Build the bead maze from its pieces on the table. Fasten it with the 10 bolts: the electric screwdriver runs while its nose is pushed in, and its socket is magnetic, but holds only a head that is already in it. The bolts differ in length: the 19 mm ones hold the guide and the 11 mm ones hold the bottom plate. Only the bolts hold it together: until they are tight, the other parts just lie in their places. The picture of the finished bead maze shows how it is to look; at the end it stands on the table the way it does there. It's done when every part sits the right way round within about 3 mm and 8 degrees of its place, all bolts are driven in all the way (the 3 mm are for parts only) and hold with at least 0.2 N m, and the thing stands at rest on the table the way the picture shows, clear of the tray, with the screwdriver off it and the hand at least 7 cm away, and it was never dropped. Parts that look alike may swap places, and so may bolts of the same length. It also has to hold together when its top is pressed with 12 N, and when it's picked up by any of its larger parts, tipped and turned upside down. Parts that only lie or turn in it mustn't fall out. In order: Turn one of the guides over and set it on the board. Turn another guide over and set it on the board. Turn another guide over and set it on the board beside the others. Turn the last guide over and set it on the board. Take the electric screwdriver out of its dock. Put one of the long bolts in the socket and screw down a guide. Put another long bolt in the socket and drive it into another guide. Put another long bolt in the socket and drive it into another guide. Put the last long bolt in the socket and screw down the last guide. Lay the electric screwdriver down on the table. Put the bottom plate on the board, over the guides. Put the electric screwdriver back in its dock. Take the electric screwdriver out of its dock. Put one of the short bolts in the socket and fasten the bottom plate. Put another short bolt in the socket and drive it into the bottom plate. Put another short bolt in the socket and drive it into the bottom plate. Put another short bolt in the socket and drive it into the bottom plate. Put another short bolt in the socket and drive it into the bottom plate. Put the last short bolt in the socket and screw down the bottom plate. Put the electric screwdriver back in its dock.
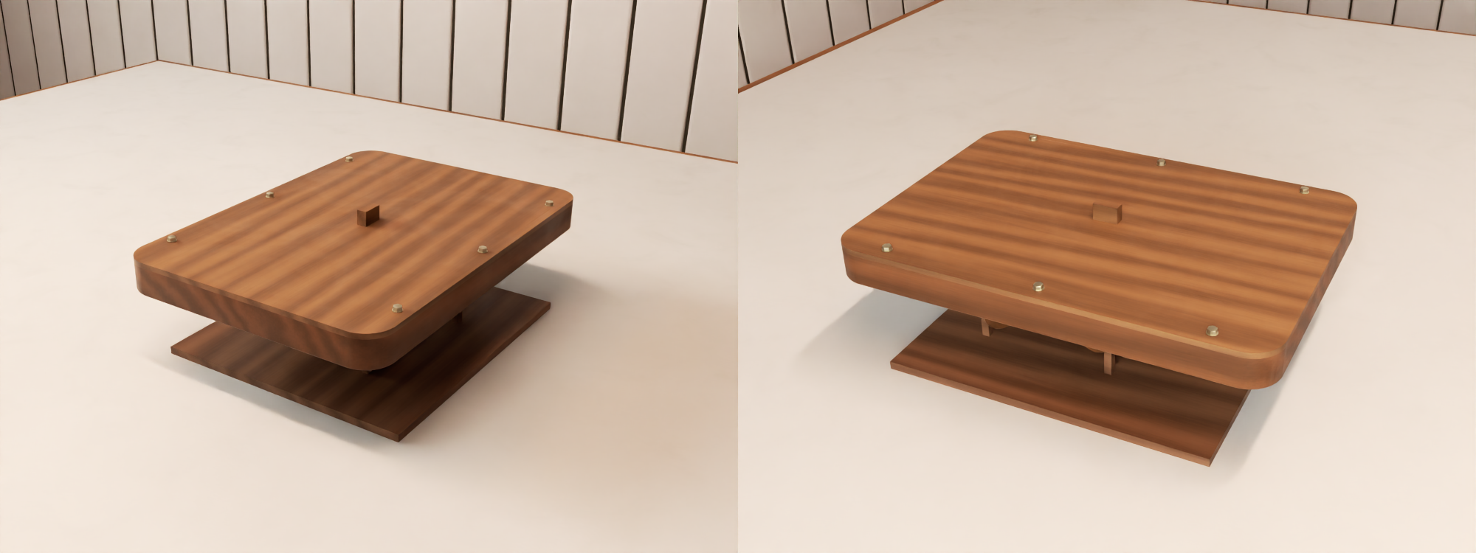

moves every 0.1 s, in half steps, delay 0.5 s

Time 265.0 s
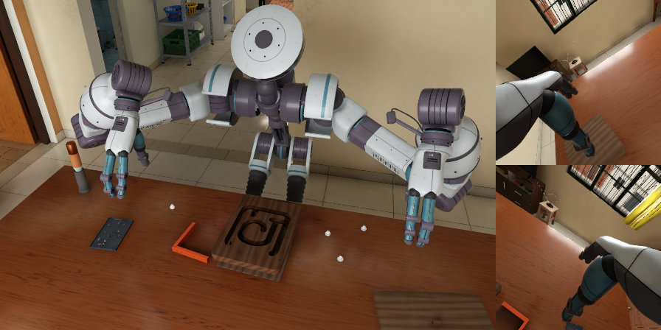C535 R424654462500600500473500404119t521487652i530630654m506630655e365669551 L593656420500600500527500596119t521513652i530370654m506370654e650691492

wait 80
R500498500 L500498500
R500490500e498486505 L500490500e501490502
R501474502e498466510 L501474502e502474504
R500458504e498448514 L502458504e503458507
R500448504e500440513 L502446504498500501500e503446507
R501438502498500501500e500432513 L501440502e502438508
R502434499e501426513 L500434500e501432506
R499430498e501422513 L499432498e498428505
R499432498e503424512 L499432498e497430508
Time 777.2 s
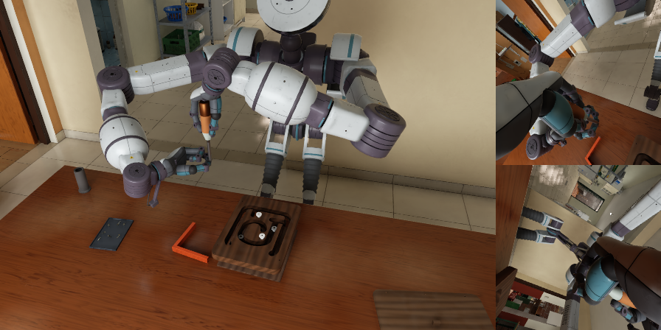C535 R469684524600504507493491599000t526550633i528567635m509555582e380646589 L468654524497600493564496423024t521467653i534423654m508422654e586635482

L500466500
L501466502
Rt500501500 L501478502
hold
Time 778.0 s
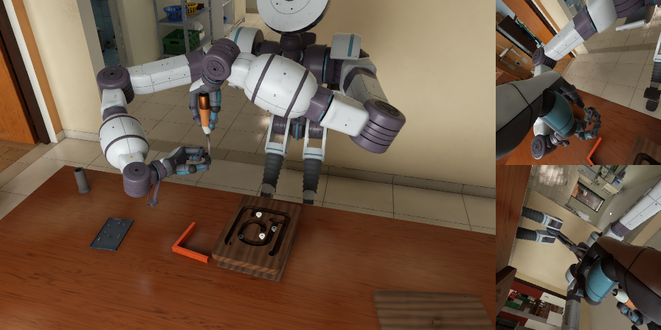C535 R469684523600504507493491599000t524550633i528567635m509555582e380646589 L468647524497600493564496423024t521467653i534423654m508422654e585631483

L499512498
L499520498
L499520498
L500512500
hold
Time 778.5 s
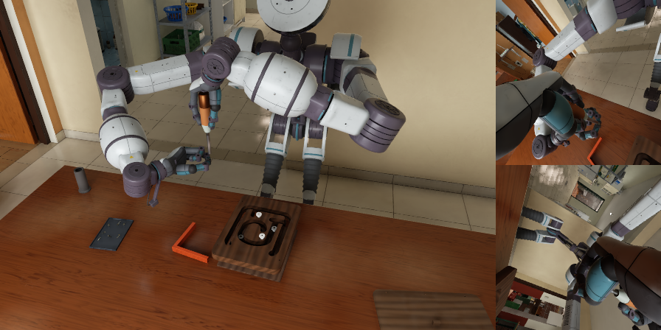C535 R469684523600504507493491599000t524550633i528567635m509555582e380646589 L468647524497600493564496423024t521467653i534423654m508422654e585631483

hold
hold
hold
L502500499
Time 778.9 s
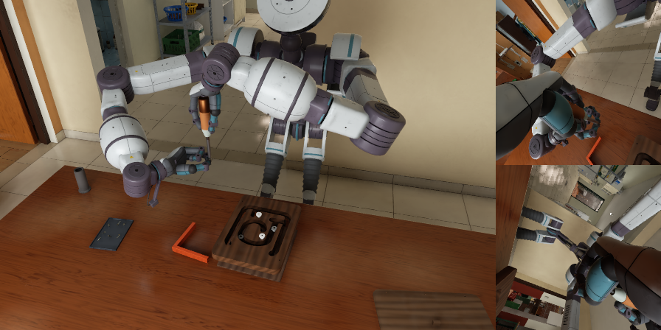C535 R469684523600504507493491599000t524550633i528567635m509555582e380646590 L468651523497600493564496423024t521468653i534423654m508422654e585633483

L502504499t500473492
L500508500
L500510500
L500510500
L500512500
Lt501473492
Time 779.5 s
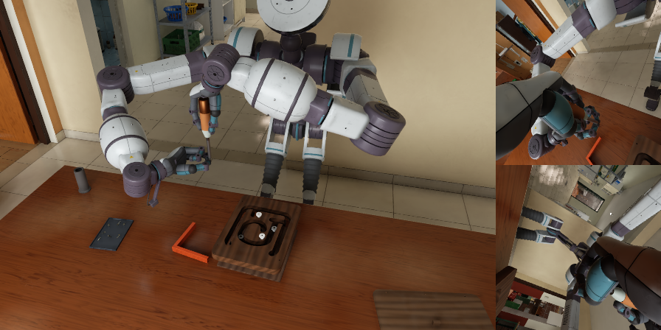C535 R469684523600504507493491599000t524550633i528567635m509555582e380646590 L468651524497600493564496423024t521467653i534423654m508422654e586633483

hold
Rt499502499i500499500
L501508502
hold
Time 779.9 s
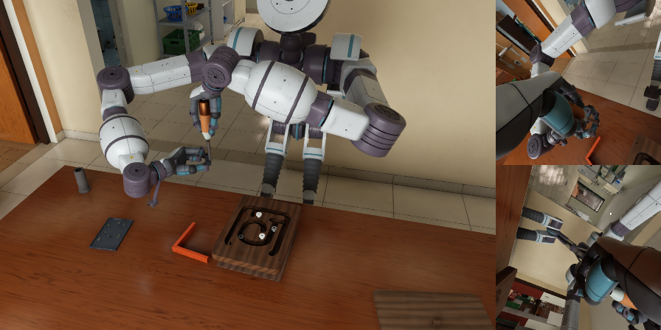C535 R469684524600504507493491599000t525550633i528567635m509555582e380646589 L468653523497600493564496423024t520467653i534423654m508422654e586634482

Ri500498499 L500508500
Lt502473492
L500508500
L500508500
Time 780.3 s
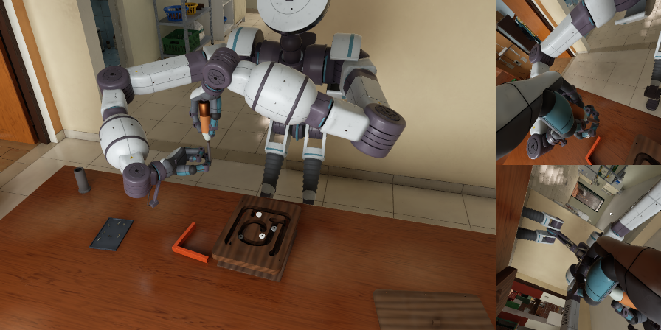C535 R469684524600504507493491599000t525550633i528567635m509555582e380646589 L468654523497600493564496423024t520467653i534423654m508422654e586635482

L500508500
L500508500
L500510500
hold
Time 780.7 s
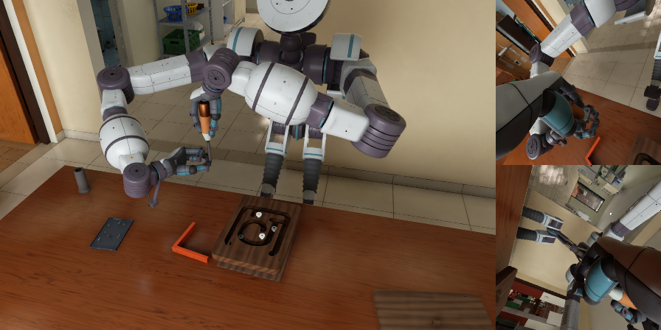C535 R469684523600504507493491599000t527550633i528567635m509555582e380646589 L468654524497600493564496423024t520467653i534423654m508422654e586635482

hold
hold
L500508500
hold
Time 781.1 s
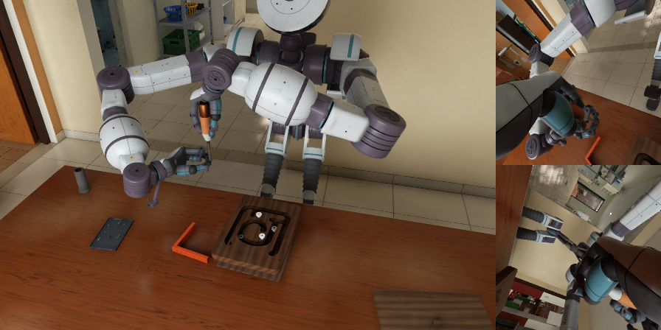C535 R469684523600504507493491599000t526551632i528567635m509555582e380646589 L468655524497600493564496423024t520467653i534423654m508422654e586635482

hold
L500508500
hold
hold
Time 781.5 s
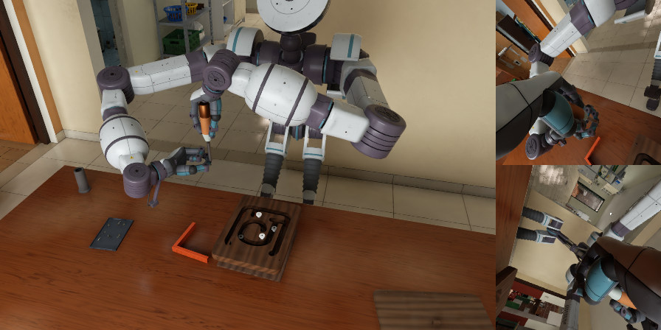C535 R469684523600504507493491599000t526551632i528567635m509555582e380646589 L468655524497600493564496423024t520467653i534423654m508422654e586635482

Le502498499
L500502500
L500496500
L500492500
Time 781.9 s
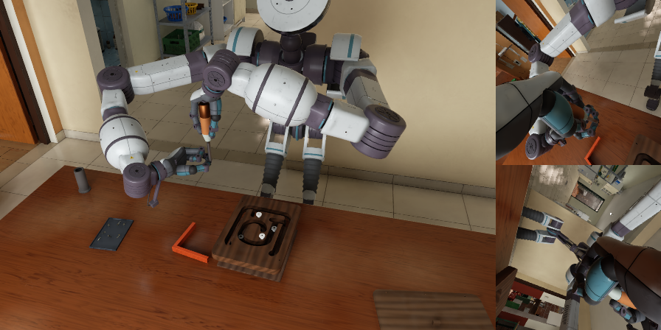C535 R469684523600504507493491599000t526551632i528567635m509555582e380646589 L468655524497600493564496423024t520467653i534423654m508422654e586635482

L500490500
L500492500
Li498512496
L500502500
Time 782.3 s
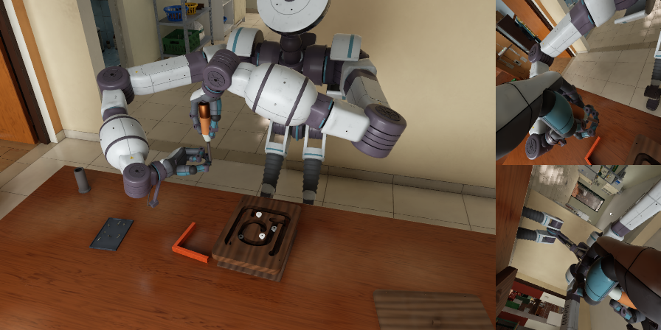C535 R469685524600504507493491599000t526551632i528567635m509555582e380646589 L468655524497600493564496423024t520467653i534423654m508422654e586635482

Rt500502499 L500508500
L501510502
L501510502
L502508499
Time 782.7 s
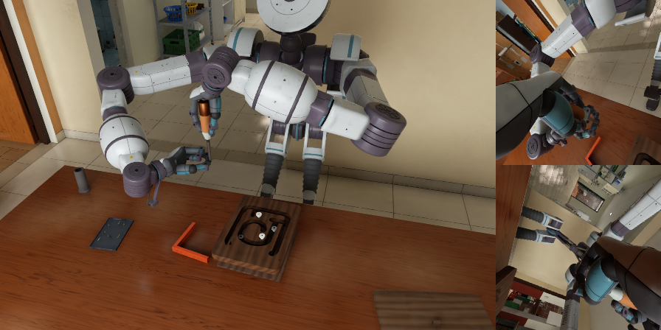C535 R469684523600504507493491599000t525551632i528567635m509555582e380646590 L468653523497600493564496423024t520467653i534423654m508422654e586634482

hold
L500504500
L501500502
L501494502
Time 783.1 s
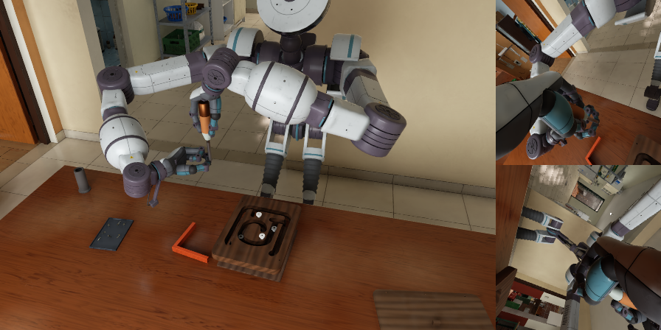C535 R469684523600504507493491599000t526551632i528567635m509555582e380646590 L468654524497600493564496423024t520467653i534423654m508422654e586634482

L500486500
L498476501
Rt499501500 L498466501
L500466500
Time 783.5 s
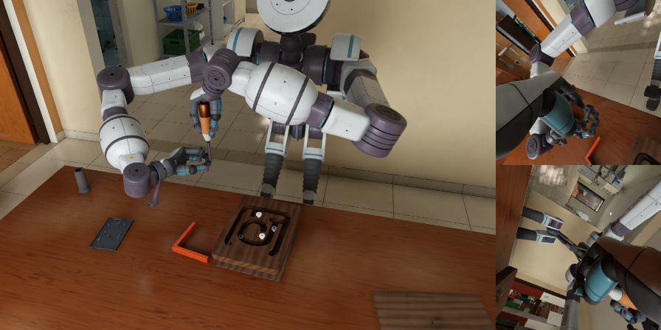C535 R469684523600504507493491599000t526551632i528567635m509555582e380646590 L468654523497600493564496423024t520467653i534423654m508422654e586634482

L500472500
L500484500
hold
hold
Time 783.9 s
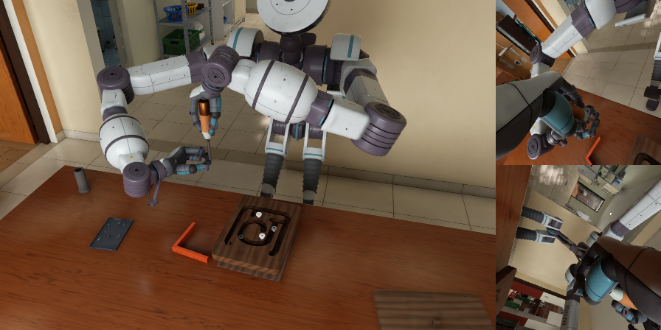C535 R469684523600504507493491599000t525551632i528567635m509555582e380646590 L468652524497600493564496423024t520467653i534423654m508422654e586633482

hold
hold
hold
hold
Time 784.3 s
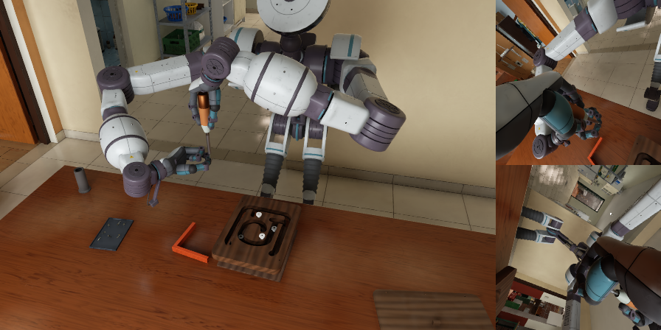C535 R469684524600504507493491599000t524551633i528567635m509555582e380646590 L468647524497600493564496423024t520467653i534423654m508422654e585630483

hold
hold
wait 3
L502492499
R496500500 L508490494
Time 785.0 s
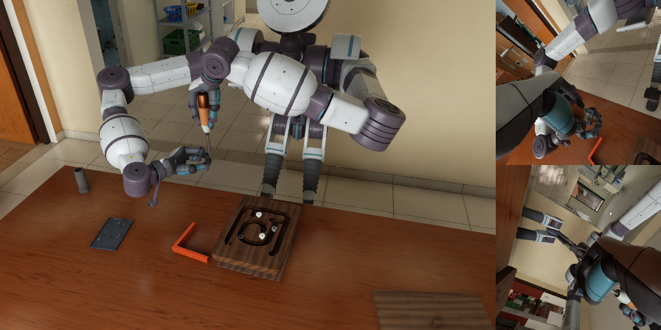C535 R469684523600504507493491599000t524551633i528567635m509555582e380646590 L467647524497600493564496423024t520467653i534423654m508422654e585630483

R482502500 L521496484
R463506497502500504500 L536514472498500501500
R440512490502502510500 L552534460
R425520482506506522500 L564550453
R416532475510510535500e495478509 L573558448500500500500
R412540473514514549500 L576560449
R412544473518518558500 L578562450498500501500
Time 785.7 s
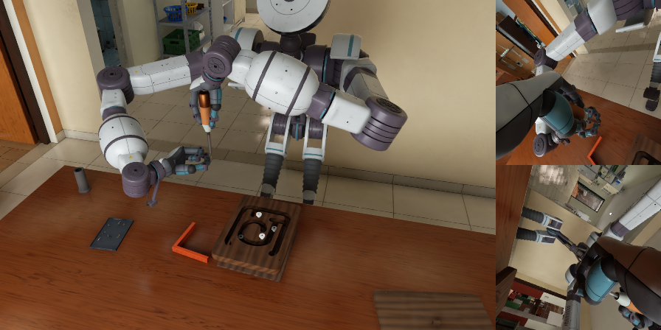C535 R468684523600504507493491599000t524551633i528567635m509555582e380646590 L469646522497600493564496423024t520467653i534423654m508422654e587630482

R415546474520522561500 L578562455
R415546474522526561500e497470504 L578562459t502472492
R415546474523530558500 L574560465
R414548476523534558500 L564558472
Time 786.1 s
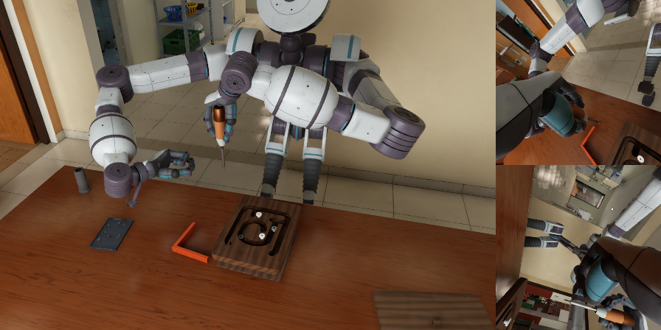C535 R453689520598518504499487599000t524551633i528567635m509555582e379644592 L481655513497600492564496423024t520467653i534423654m508422654e601637482

R415548478523536558500 L546550481
R416550480524538555500e502478499 L524544491
R416550480523540553500 L510534498
R415552482522544552500 L502522499
